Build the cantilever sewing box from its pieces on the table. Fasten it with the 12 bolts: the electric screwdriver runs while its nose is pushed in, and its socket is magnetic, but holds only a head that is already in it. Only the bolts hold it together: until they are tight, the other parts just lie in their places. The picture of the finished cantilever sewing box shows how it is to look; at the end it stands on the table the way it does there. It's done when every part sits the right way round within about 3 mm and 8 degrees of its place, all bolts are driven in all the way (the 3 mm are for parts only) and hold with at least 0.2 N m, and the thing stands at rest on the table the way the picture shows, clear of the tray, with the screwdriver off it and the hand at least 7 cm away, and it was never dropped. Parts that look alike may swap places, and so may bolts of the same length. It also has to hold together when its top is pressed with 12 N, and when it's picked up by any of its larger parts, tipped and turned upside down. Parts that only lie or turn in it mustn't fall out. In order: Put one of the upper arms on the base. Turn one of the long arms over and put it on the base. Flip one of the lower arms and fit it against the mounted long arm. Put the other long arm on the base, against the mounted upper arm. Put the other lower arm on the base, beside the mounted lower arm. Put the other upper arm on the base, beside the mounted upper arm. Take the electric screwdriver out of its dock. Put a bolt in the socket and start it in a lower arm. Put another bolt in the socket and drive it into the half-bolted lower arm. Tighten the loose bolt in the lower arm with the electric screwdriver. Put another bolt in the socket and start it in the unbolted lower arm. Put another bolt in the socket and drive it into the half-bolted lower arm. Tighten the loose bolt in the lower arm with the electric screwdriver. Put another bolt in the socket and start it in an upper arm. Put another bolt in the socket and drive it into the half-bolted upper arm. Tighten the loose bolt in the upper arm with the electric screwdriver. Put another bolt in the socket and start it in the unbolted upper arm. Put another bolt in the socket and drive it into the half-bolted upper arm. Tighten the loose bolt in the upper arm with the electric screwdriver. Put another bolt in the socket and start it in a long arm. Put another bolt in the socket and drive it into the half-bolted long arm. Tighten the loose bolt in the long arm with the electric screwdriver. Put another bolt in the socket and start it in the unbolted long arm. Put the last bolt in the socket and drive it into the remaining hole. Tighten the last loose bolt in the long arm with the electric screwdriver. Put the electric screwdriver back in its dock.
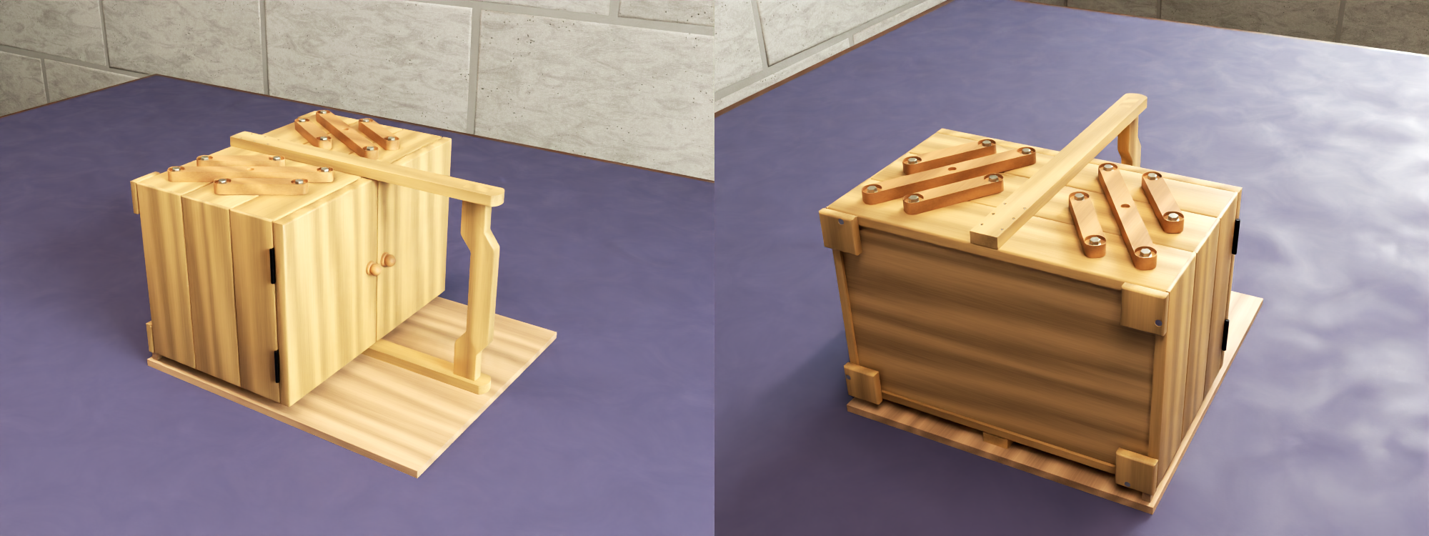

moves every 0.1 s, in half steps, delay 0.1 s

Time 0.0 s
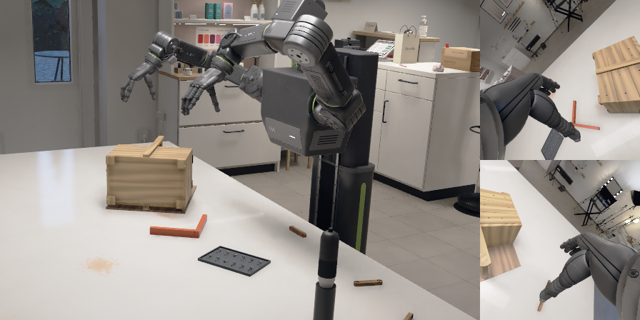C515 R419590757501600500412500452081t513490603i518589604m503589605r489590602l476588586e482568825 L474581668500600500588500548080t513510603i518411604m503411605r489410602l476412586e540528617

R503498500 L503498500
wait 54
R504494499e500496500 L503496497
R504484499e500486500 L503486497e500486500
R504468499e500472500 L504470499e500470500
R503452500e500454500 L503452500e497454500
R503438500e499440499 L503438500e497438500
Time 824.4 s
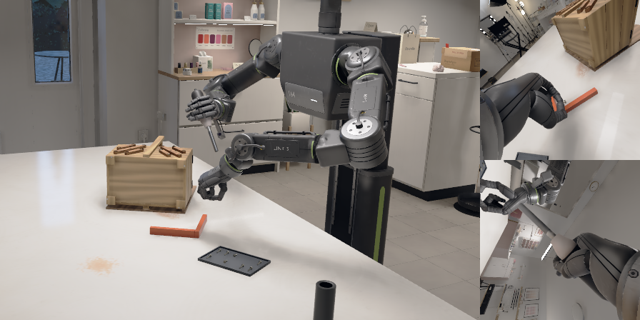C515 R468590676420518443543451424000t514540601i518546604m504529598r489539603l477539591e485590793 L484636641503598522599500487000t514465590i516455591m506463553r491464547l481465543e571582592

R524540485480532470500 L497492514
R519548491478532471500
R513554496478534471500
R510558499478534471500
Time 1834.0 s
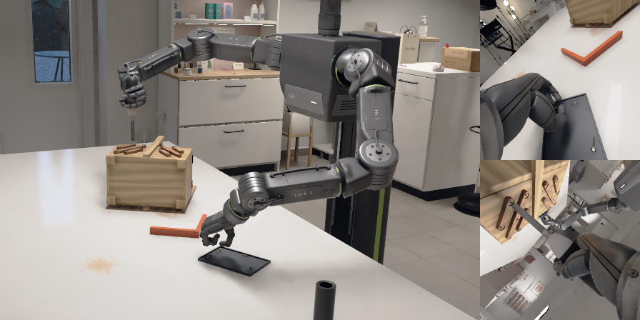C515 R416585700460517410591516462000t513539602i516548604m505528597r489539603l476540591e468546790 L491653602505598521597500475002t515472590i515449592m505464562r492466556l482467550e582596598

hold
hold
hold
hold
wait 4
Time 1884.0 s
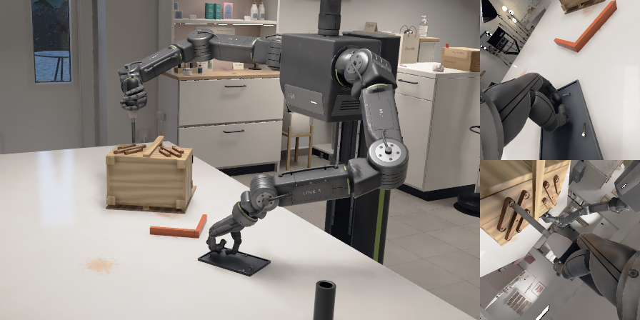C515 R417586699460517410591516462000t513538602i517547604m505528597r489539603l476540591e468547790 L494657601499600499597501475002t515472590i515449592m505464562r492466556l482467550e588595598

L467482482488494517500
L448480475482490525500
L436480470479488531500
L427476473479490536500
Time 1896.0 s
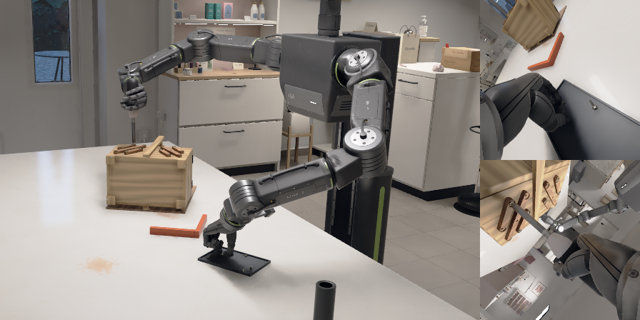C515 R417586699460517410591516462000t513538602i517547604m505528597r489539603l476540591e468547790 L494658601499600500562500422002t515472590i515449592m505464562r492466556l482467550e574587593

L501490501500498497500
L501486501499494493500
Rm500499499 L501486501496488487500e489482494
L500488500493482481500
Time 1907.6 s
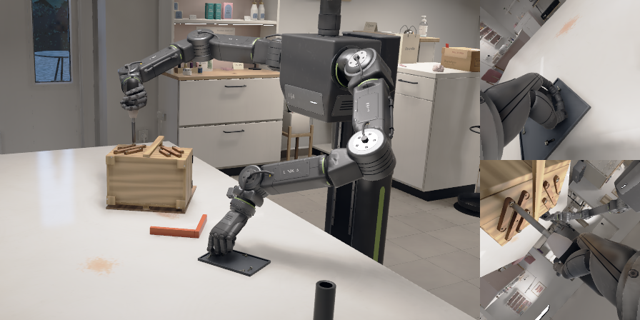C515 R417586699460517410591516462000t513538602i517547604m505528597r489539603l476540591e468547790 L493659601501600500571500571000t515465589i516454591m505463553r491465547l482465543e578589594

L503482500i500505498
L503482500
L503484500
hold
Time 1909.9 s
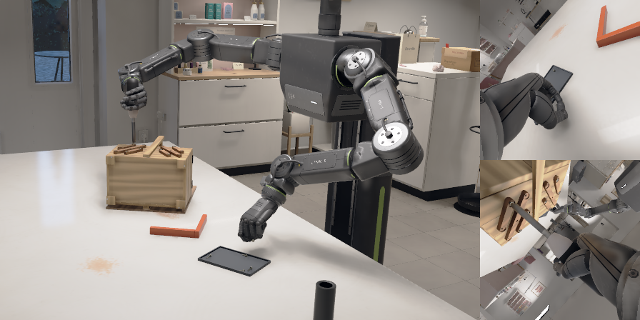C515 R417586699460517410591516462000t513538602i517547604m505528597r489539603l476540591e468547790 L512655614501600499582500557000t515466590i516455591m505463553r492464547l482465543e593583591

L511500509501546501500
L511500506501548501500
L511500506501548501500
L510498505501548501500
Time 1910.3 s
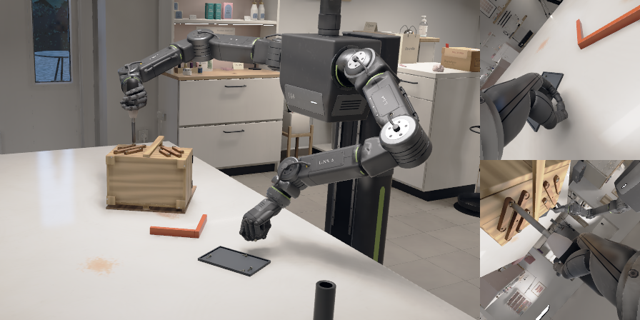C515 R417586699460517410591516462000t513538602i517547604m505528597r489539603l476540591e468547790 L514655616500600500594500534000t515466589i516455591m505463553r492464547l482465543e596579589

L510498505500548500500
L510500505500548500500
L510500505500548500500
L511502506501548501500
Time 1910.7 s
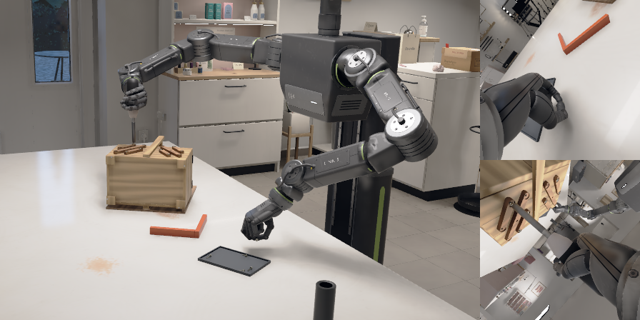C515 R417586699460517410591516462000t513538602i517547604m505528597r489539603l476540591e468547790 L515655617501600499600500507000t515466589i516455591m505463553r492464547l482465543e598575588

L510500507501548501500
L508500506501548501500
L510500505500548500500
L508498506500548500500
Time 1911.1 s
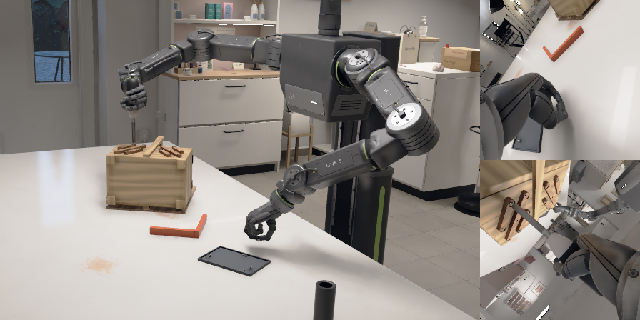C515 R417586699460517410591516462000t513538602i517547604m505528597r489539603l476540591e468547790 L516655618500600500598500479000t515466589i516455591m505463553r492464547l482465543e597571587

L510500505500548500500e465464486
L508498506500548500500
L510500505500548500500
L510500505500548500500t500496498e459468489
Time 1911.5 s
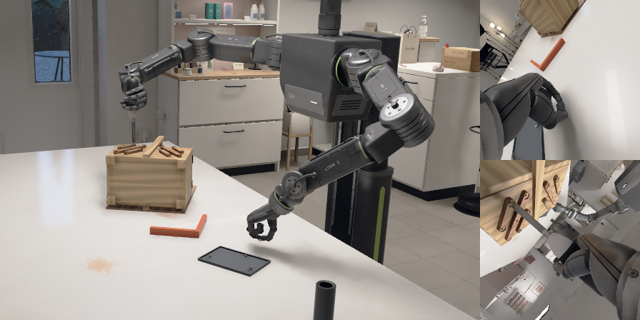C515 R417586699460517410591516462000t513538602i517547604m505528597r489539603l476540591e468547790 L518655619500600500589500453000t515466589i516455591m505463553r492464547l482465543e591565584

L508500503500548500500
L510498505500548500500
L508498506500548500500
L508498509503550500500
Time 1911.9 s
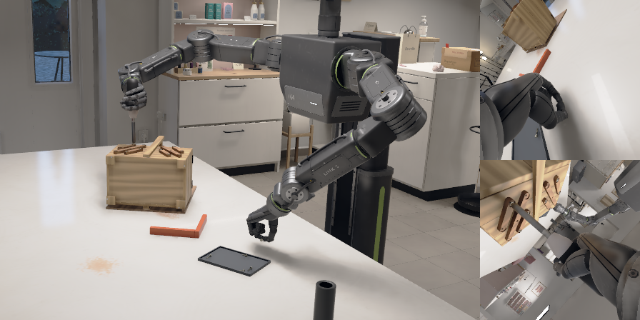C515 R417586699460517410591516462000t513538602i517547604m505528597r489539603l476540591e468548790 L519656619500600499573499432000t515466589i516455591m505463553r492464547l482465543e588563584

L508500509503550500500
L508500509503550500500
L510500507501548501500
L511498506500548500500
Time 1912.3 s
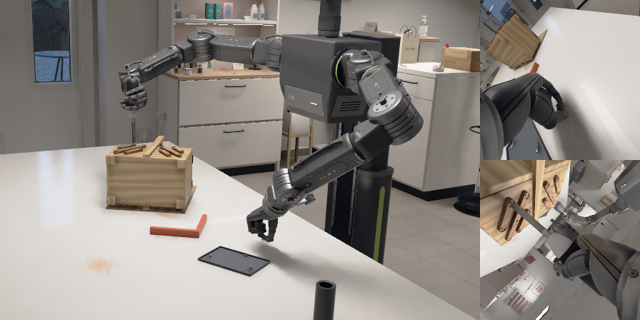C515 R417586699460517410591516462000t513538602i517547604m505528597r489539603l476540591e468548790 L520656620500600500551500414000t515466589i516455591m505463553r492464547l482465543e586566584

L511500506500548500500
L510500505500548500500
L510500505500548500500
Rl501498499 L508500506500548500500
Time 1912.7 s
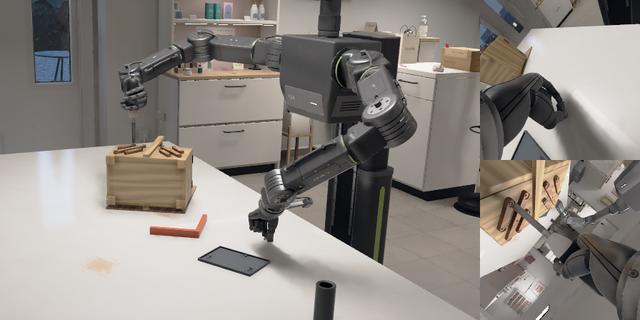C515 R417586699460517410591516462000t513538602i517547604m505528597r489539603l476540591e468548790 L522656621500600500526500403000t515466589i516455590m505463553r492464547l482465543e583568584

L510500507500548500500
L510500507500548500500e462504506
Rl500499500 L510500507500548500500
L508500506500548500500
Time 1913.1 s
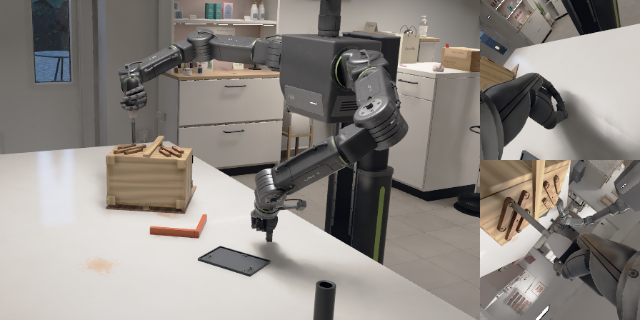C515 R417586699460517410591516462000t513538602i517547604m505528597r489539603l477539591e468547790 L523656622500600501499501400000t515466589i516455590m505463553r492464547l482465543e578568585

L510502505500548500500
L510502505500546500500
L508504503500540500500
L507508504500532500500
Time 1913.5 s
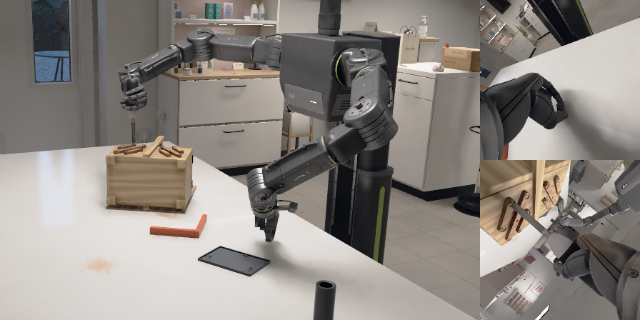C515 R417586699460517410591516462000t513538602i517547604m505528597r489539603l476540591e468547790 L524657622500600501473501404000t515466589i516455590m505463553r492464547l482465543e573569586

L504510504500522500500
L503510503
L503508500499506499500
L503504500
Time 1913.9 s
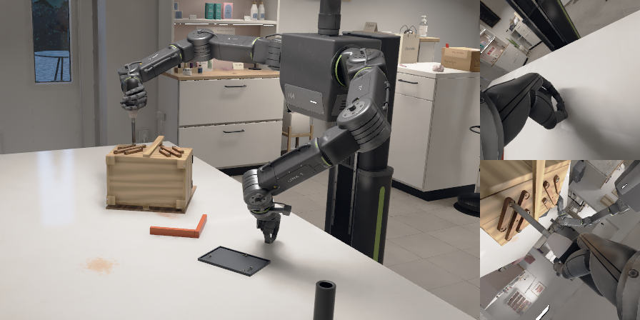C515 R417586699460517410591516462000t513538602i517547604m505528597r489539603l476540591e468547790 L525658623500600501464501407000t515466589i516455590m505463553r492464547l482465543e570571587

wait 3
Rt497512495
hold
hold
L503502500
L503506500
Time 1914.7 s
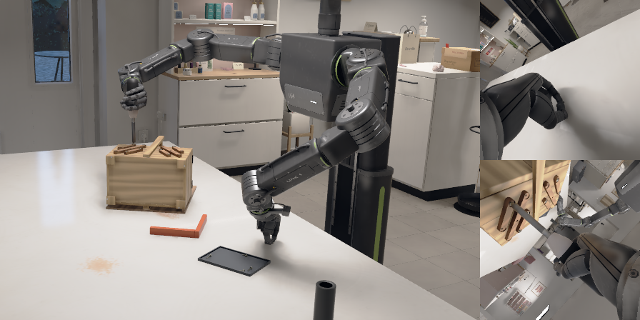C515 R417586699460517410591516462000t513539602i517547604m505528597r489539603l476540591e468547790 L525659623501600500463501407000t515466589i516455590m505463553r492464547l482465543e570571587

Rl501498499
L501504501
L501504501
Rl500499500 Lt500497499i500503498
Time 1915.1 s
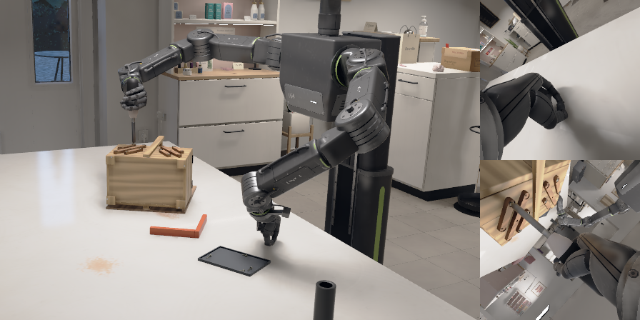C515 R417586699460517410591516462000t513539602i517547604m505528597r489539603l477539591e468547790 L525660623501600500463501407000t515466589i516455590m505463553r492464547l482465543e570572587

L503500500t500499500i500501500
L503496500t500501500i500499500
Lt500502500i500498500
L503496500t500503500i500497500
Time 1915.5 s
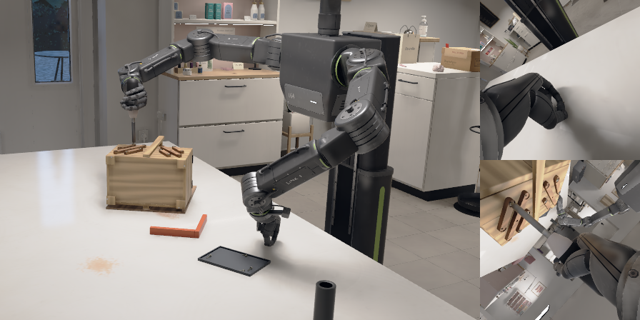C515 R417586699460517410591516462000t513539602i517547604m505528597r489539603l476540591e468547790 L525660623501600500464501407000t515466590i516454591m505463553r492464547l482465543e570572587

L503494500t500504500i500496500m500501503r500500501l500501501
L503490500t500504501i499497501m500501506r500502505l500502505e497490497
L503486500i499498501m500501506r500501504l500501504
L500486500t500502501m500500505r500500504
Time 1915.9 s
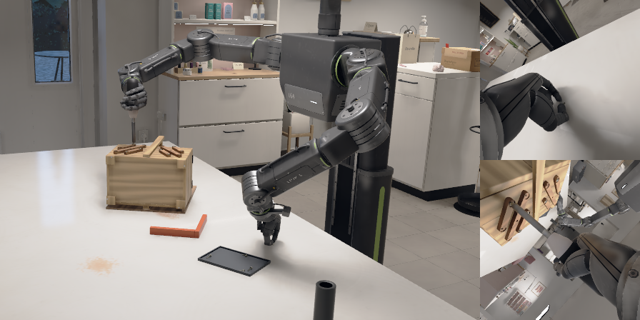C515 R417586699460517410591516462000t513539602i517547604m505528597r489539603l476540591e468547790 L525658623501600500464500407001t515471590i515450591m505464558r492466551l482467546e570570587

Rt498511496 L501486501i500499500m500500502r500501504l500500501
Rl501498499 Lm500500502r500501504l500500501
L503492500m500500502l500500501
Ll500500501
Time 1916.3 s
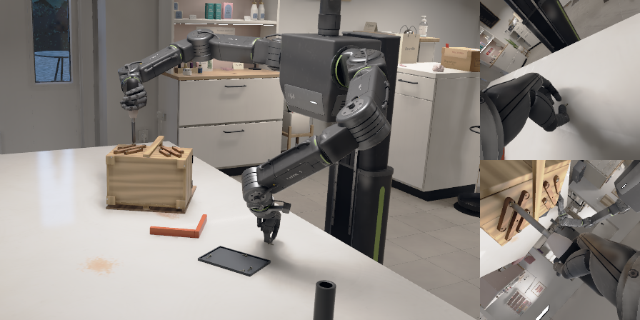C515 R417586699460517410591516462000t513538602i517547604m505528597r489539603l477539591e468547790 L525657623501600500463501407002t515472591i515449591m505464561r492466555l481467548e570569587

Lm500499501l500500501
Rl500499500 Ll500500501
Ll501501502
hold
Ll501500501
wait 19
Rl501498499
L501498501
L503494503499498501500
Rl500499500 L504490510496494498500
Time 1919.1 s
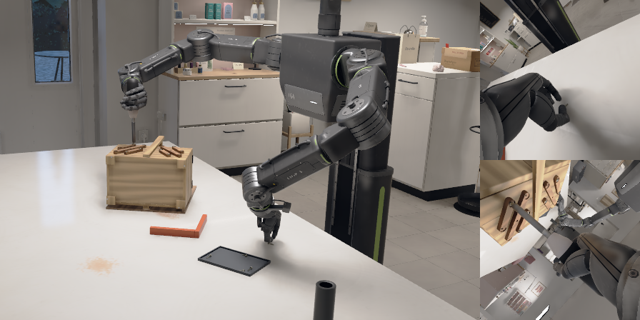C515 R417586699460517410591516462000t513538602i517547604m505528597r489539603l477539591e468547790 L525656623501600500464501407003t515472591i515449591m505463562r492466555l482467550e570569586

L509486519493488496500
L512486530489480491500
L515490539485472487500
L516494546482466484500
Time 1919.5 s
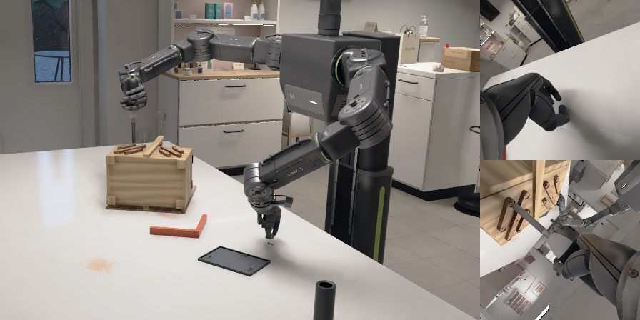C515 R417586699460517410591516462000t513538602i517547604m505528597r489539603l476540591e468547790 L526655626504600496471497404003t515472591i515449591m505463562r492466555l482467550e571568586

L514496547482462484500
L513498546482458487500
L510498543483456488500e489492500
Rl501498499 L507498540485456493500
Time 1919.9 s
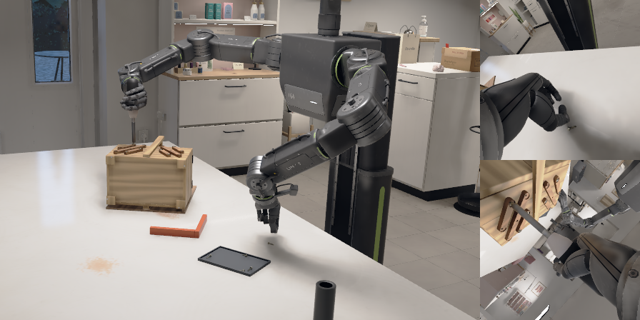C515 R417586699460517410591516462000t513538602i517547604m505528597r489539603l476540591e468547790 L528654633514598487491488401003t515472591i515449591m505463562r492466555l482467550e570567586

L505498537485456493500
L503500533486454494500
L502500531487454495500
Rl500499500 L501500527489454497500
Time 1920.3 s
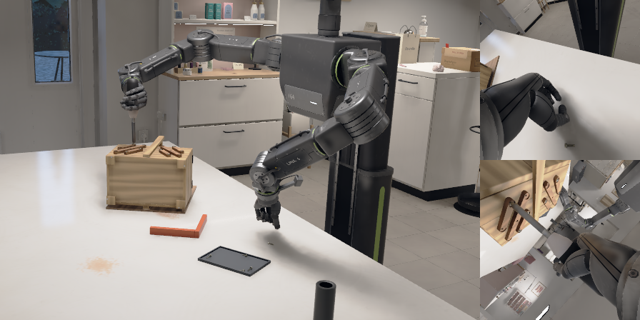C515 R417586699460517410591516462000t513538602i517547604m505528597r489539603l477539591e468547790 L529654639523596483516479403003t515472591i515449591m505463562r492466555l482467550e568566586

L499498523490454498500
L498498518492452500500e503498500
L498498516492452500500
L497500514493452501500
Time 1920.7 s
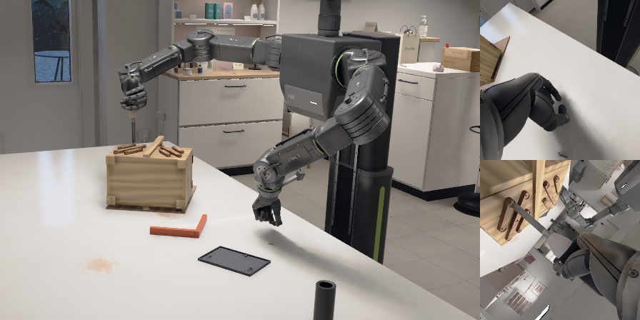C515 R417586699460517410591516462000t513538602i517547604m505528597r489539603l476540591e468547790 L528654643528595484540473412003t515472591i515449591m505463562r492466555l482467550e569566586

L497500511493452501500
L497500508494452503500
L497500506494452503500
L497498503494452503500
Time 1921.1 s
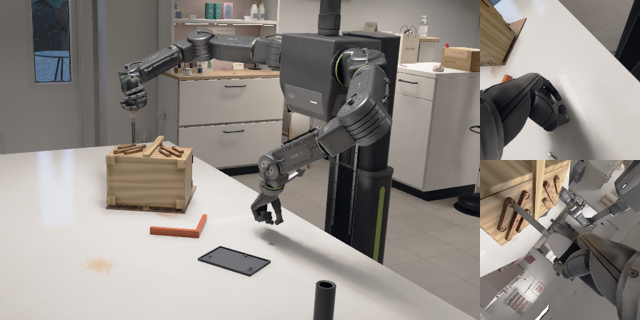C515 R417586699460517410591516462000t513538602i517547604m505528597r489539603l476540591e468547790 L528654644532594488562470427003t515472591i515449591m505463562r492466555l482467550e572568586

L497498500497452503500
L496498496498452504500
L496500493498452504500
L496500493497452506500
